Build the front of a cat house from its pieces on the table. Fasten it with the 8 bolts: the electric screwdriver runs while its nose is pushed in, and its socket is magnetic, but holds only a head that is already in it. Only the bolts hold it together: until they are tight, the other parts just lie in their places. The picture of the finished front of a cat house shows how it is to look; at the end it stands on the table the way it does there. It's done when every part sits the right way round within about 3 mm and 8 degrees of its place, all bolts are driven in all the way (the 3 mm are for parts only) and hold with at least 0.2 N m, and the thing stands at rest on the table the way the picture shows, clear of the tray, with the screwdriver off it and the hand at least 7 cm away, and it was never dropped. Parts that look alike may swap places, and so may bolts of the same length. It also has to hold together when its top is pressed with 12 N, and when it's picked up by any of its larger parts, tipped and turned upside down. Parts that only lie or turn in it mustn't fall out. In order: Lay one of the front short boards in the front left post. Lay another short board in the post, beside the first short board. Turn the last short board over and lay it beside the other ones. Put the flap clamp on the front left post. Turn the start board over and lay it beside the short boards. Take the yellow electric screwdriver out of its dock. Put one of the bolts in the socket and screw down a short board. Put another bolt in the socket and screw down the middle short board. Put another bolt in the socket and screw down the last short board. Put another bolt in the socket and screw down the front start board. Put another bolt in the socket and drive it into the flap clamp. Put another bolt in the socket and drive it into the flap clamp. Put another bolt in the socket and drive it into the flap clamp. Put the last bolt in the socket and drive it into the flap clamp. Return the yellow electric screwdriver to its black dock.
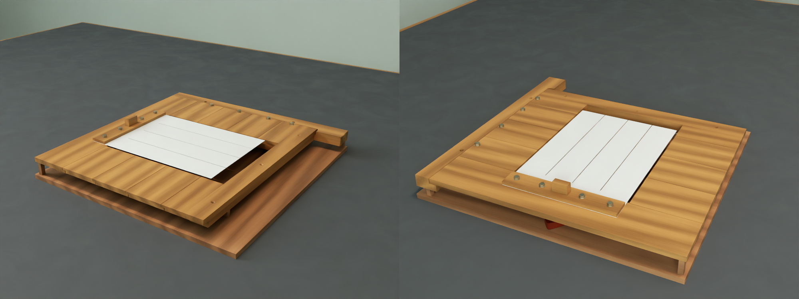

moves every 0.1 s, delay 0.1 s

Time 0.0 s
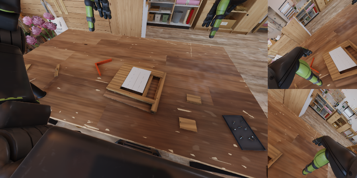C554 R578537357500600500525500597096t515488623i521606624m504606625r487607622l472604602e607531279 L472526341500600500475500403096t515512623i521394624m504394625r487393622l472396602e409527314 E515553

R500499499 L500499499
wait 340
R500498499 L500498499
R500493499 L500493499
R500485498e500487500 L500485498e500486500
R500478498e502478500 L500478498e499477500
R500472499e502472500 L500472498e498472501
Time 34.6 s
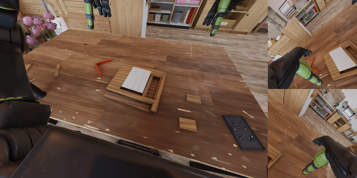C554 R577536356500600500524500597096t515488623i521606624m504606625r487607622l472604602e606530279 L472524341500600500475500403096t515512623i521394624m504394625r487393622l472396602e409526314 E515553

R501471499e501471501 L500471499e499471501
R500470499e502471501 L500470499e499470502
R500472499e502473501 L500472499e499472503
R500477499e503477502 L500477499e498476503
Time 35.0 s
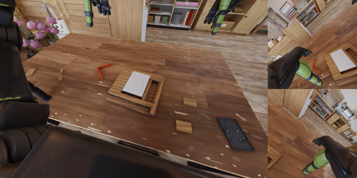C554 R578534356500600500524500597096t515488623i521606624m504606625r487607622l472604602e606528279 L472523341500600500475500403096t515512623i521394624m504394625r487393622l472396602e409524313 E515553

R500484499e503484502 L501484499e498483504
R500492499 L500492499
L500498499
hold
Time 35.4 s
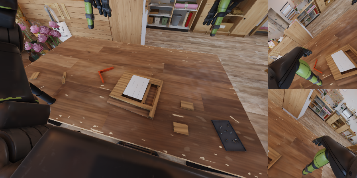C554 R578536357500600500525500597096t515488623i521606624m504606625r487607622l472604602e606529279 L472524341500600500475500403096t515512623i521394624m504394625r487393622l472396602e409525314 E515553

hold
R500498498
hold
E502499
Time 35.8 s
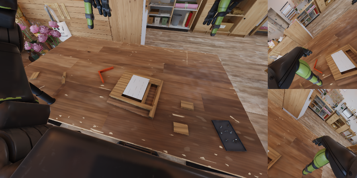C554 R578536356500600500525500597096t515488623i521606624m504606625r487607622l472604602e606529279 L472524341500600500475500403096t515512623i521394624m504394625r487393622l472396602e409525314 E515553

E519496
E548489
E582481
E605475
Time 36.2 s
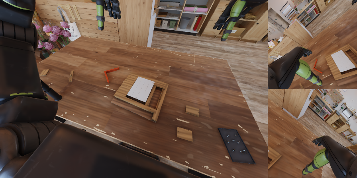C553 R591536347500600500535500594096t515488623i521606624m504606625r487607622l472604602e611529266 L485525343500600500465500406096t515512623i521394624m504394625r487393622l472396602e419526323 E521552

E610474
E594478
E561485
hold
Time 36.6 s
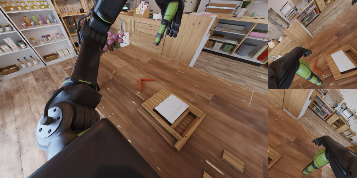C547 R631538296500600500572500570096t515488623i521606624m504606625r487607622l472604602e615531215 L534527338500600500428500430096t515512623i521394624m504394625r487393622l472396602e465528348 E546546

hold
hold
hold
hold
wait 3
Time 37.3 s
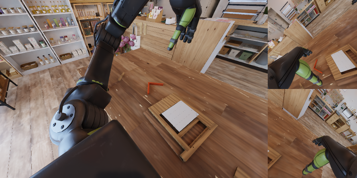C546 R636538287500600500576500565096t515488623i521606624m504606625r487607622l472604602e614532207 L541527335500600500424500435096t515512623i521394624m504394625r487393622l472396602e473528349 E550545

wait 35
E494501
E477505
E451509
E421515
E392520
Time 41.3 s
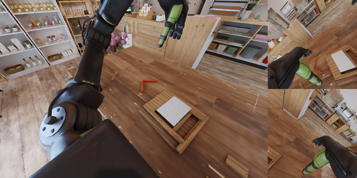C547 R628538303500600500568500573096t515488623i521606624m504606625r487607622l472604602e616531221 L528526340500600500432500427096t515512623i521394624m504394625r487393622l472396602e459528346 E543546

E367524
E348527
E337529
E333530
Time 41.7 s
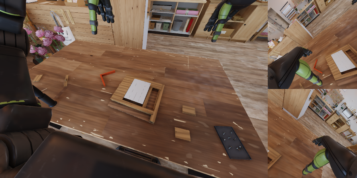C553 R568536361500600500518500598096t515488623i521606624m504606625r487607622l472604602e603529286 L465524339500600500482500402096t515512623i521394624m504394625r487393622l472396602e403526307 E511552

E337530
E349528
E368524
E393519
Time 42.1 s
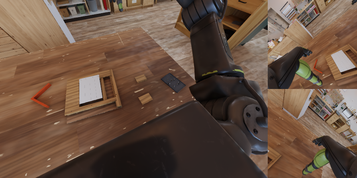C560 R470534377500600500451500587096t515488623i521606624m504606625r487607622l472604602e544527340 L404522293500600500549500413096t515512623i521394624m504394625r487393622l472396602e377523229 E471559

E422514
E454508
hold
hold
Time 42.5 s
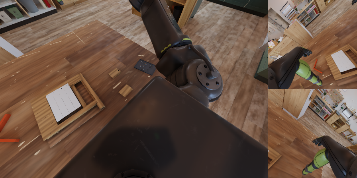C563 R425533360500600500425500566096t515488623i521606624m504606625r487607622l472604602e507526350 L390521260500600500575500433096t515512623i521394624m504394625r487393622l472396602e385522191 E452563

hold
hold
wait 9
Ri498500500m500487500r500495501
Ri496500500m500461491r500472499l501485506
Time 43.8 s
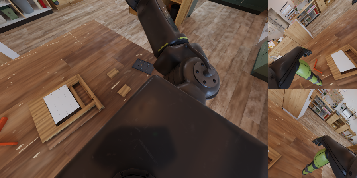C563 R423533359500600500424500565096t515488623i521606624m504606625r487607622l472604602e505526350 L390521258500600500576500435096t515512623i521394624m504394625r487393622l472396602e386522189 E451563

Ri495500500m501444468r501440477l505454502
Rm502455454r502442452l507437477
Ri498500500m502478461r505468448l506454454
Rr502493469l504483460
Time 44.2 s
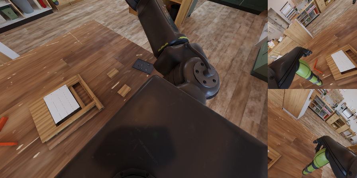C563 R423533359500600500424500565072t515488623i516604624m505546587r490542587l477545593e505526350 L390521258500600500576500435096t515512623i521394624m504394625r487393622l472396602e386522189 E451563

Rl501499481
Rm500500498r500500498l500501494
Rr500500498l501500496
Rl500501497
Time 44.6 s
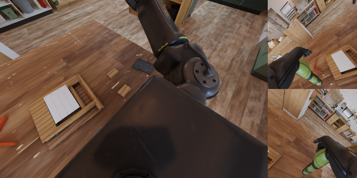C563 R423533359500600500424500565072t515488623i515605624m506544575r490540567l478539562e505526350 L390521258500600500576500435096t515512623i521394624m504394625r487393622l472396602e386522189 E451563

R502499500500501500500t500509502i500491502
R503501501500503501500t500512501i500489501
R504504503501506501500t500513501i500487501
R506508506502510502500t500510497i500489493
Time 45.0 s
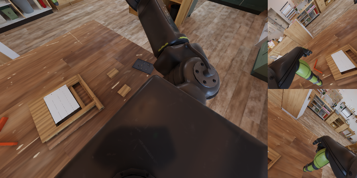C563 R423533360499600500426500568057t515498625i516595625m506544575r490540566l478539560e506526350 L390521258500600500576500435096t515512623i521394624m504394625r487393622l472396602e386522189 E451563

R509511507502514502500t500510492i500488486
R511513509502517502500t500512484i500490485
R511513509502518502500t501512494i500496502m500500499
R512514508502518503500t500515496i501487498m500500497r500500497l501500498
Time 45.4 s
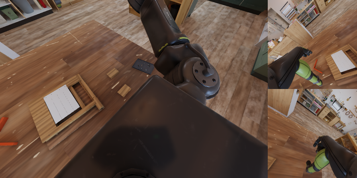C563 R427538363497600504443495582034t516513613i516580611m506544575r490540566l478539560e508528352 L389521258500600500576500435096t515512623i521394624m504394625r487393622l472396602e386522189 E451563

R513514507502519503500t501519494i503480491
R514513506502519502500t501520490i504478484m500500497r500500497l501500497e506501502
R515513505502518502500t500491496i499508497m500500502r500500502l500500502e509495501
R516513504503518502500t499482501i497518504m500500502r500500502l500500502e511491501
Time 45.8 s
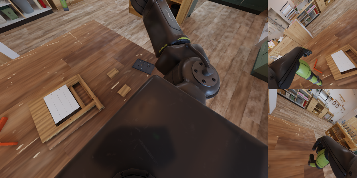C563 R432545367495600508468491594003t517534607i519559603m506544571r490540563l479539557e511530353 L389521258500600500576500435096t515512623i521394624m504394625r487393622l472396602e386522189 E451563

R517514503502518502500t499482502i497518505e510490500
R517513503502518503500m500500501r500500501e508491500
R518514502502518503500e507493499
R519513500502518502500e506490498
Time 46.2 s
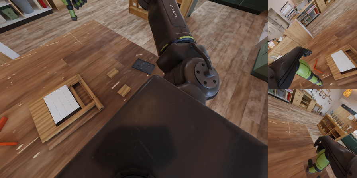C563 R439551369493599513494486599032t515515609i516579609m506544574r490540566l479539559e516527354 L389521258500600500576500435096t515512623i521394624m504394625r487393622l472396602e386522189 E451563

R520514499502519502500e505490498
R520513498502519502500e503491498
R519514496502518502500e502493498 L501499499
R519515495502517502500e501494498
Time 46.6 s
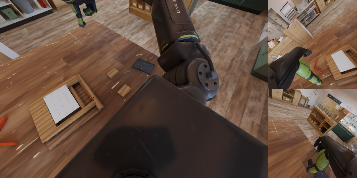C563 R447557369494598518522484596032t515514609i516579609m506544574r490540566l479539559e518523353 L389521258500600500576500435096t515512623i521394624m504394625r487393622l472396602e386522189 E451563

R520514494502518502500e501491498
R520515493502519502500e500487496
R520514492502519503500e498485494
R520515490502518503500e498486494
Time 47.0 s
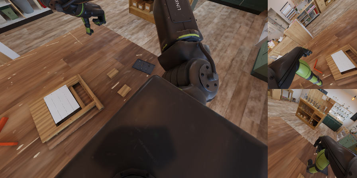C563 R455565366496597523548482586032t515514609i516579609m506544574r490540566l479539559e519519352 L389521258500600500576500435096t515512623i521394624m504394625r487393622l472396602e386522189 E451563

R520514489502518502500e496488494
R519515488502518502500e494489494
R519516487502518502500e493490493
R519516486502518502500e493491494
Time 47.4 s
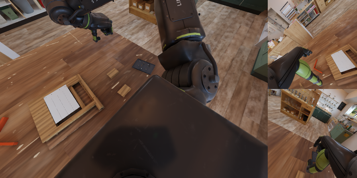C563 R464572362499596527569481570032t515514609i516579609m506544574r490540566l479539559e518514349 L389521258500600500576500435096t515512623i521394624m504394625r487393622l472396602e386523189 E451563

R518516485502518502500e492492494
R517516483502519503500e491490492
R517517482501519503500e490492492
R517517482501519503500
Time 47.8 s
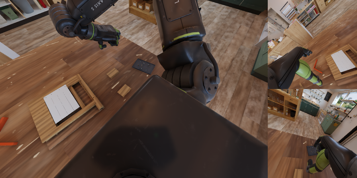C563 R471579355503595530586483547032t515514609i516579609m506544574r490540566l479539559e514509346 L389521258500600500576500435096t515512623i521394624m504394625r487393622l472396602e386522189 E451563

R516517482502518502500
R514517481502518502500
R513517479502518503500
R512518478502518503500
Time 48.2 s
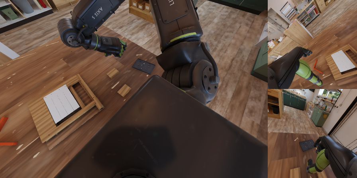C563 R478586348507595532596485522032t515514609i516579609m506544574r490540566l479539559e511511346 L389521258500600500576500435096t515512623i521394624m504394625r487393622l472396602e386522189 E451563

R511519477501518502500
R510518477501519502500e491507501
R510518477502519503500
R508519476502518503500e495515505
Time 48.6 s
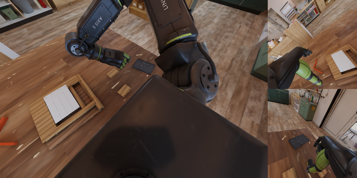C563 R482595338513594532599488494032t515514609i516579609m506544574r490540566l479539559e508515347 L389521258500600500576500435096t515512623i521394624m504394625r487393622l472396602e386522189 E451563

R507520475502518503500
R506519476502518503500
R505519476502518503500
R504520476501518503500
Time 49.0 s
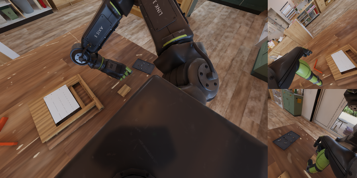C563 R485603327517593531594493468032t515514609i516579609m506544574r490540566l479539559e505520348 L389521258500600500576500435096t515512623i521394624m504394625r487393622l472396602e386522189 E451563

R503520476501518503500
R501520477502518503500e498523506
R501520481502515502500
R501520486501511502500
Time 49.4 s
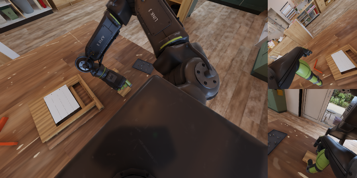C563 R486613317522593529583498444032t515514609i516579609m506544574r490540566l479539559e503528350 L389521258500600500576500435096t515512623i521394624m504394625r487393622l472396602e386522189 E451563

R501518491500507502500
R501513495
R501507498
hold
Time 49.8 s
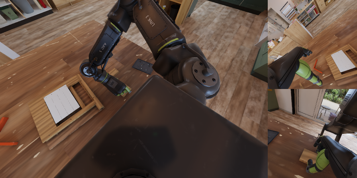C563 R486620314523593528577500437032t515514609i516579609m506544574r490540566l479539559e501534350 L389521258500600500576500435096t515512623i521394624m504394625r487393622l472396602e386522189 E451563

hold
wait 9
R501502500
R501506500
R501511500
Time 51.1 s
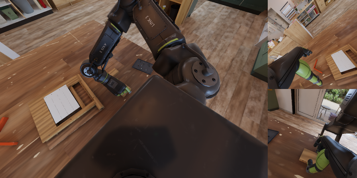C563 R486620314523593527578500437032t515514609i516579609m506544574r490540566l479539559e501534350 L389521258500600500576500435096t515512623i521394624m504394625r487393622l472396602e386522189 E451563

R500517501
R500519501
R501516500
R501511500
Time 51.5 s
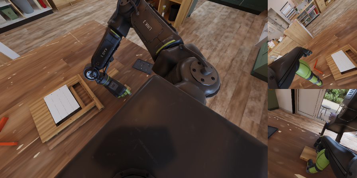C563 R486627314523593527578499437032t515514609i516579609m506544574r490540566l479539559e499539350 L389521258500600500576500435096t515512623i521394624m504394625r487393622l472396602e386522189 E451563

R501506500
R501503499
hold
Rt500505499i501496499
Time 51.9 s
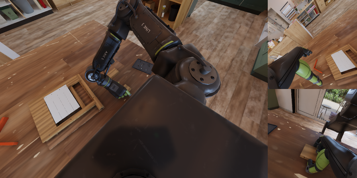C563 R486630314522593528578500437032t517515608i516579609m506544574r490540566l479539559e498541350 L389521258500600500576500435096t515512623i521394624m504394625r487393622l472396602e386522189 E451563

hold
R502501500i500500499
hold
Rt499503499i500499500
Rt499504499i500496500m500500497r500500498l500500498
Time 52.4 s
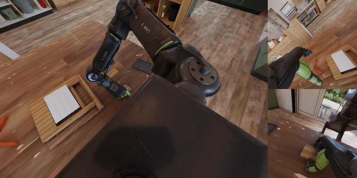C563 R486631314522593528578500437029t517518607i516578608m506544574r490540566l479539559e498541350 L389521258500600500576500435096t515512623i521394624m504394625r487393622l472396602e386522189 E451563

Rr500500497
Ri500496499m500500497l500500497
Rm500500497r500500497
Rm500500497l501501498
Rm500500497r500501498l500501498
